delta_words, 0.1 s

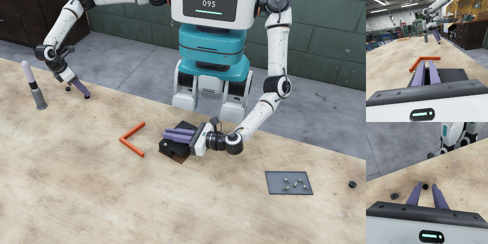R -448 876 1142, 34 90 25, 59 0 -80, 36. L -63 847 838, -90 19 38, 39 0 92, 14. Base. Camera 918, 0 68 73, 100 1 0

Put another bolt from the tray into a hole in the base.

L right 1 up 2 tipaway 0 B500500500
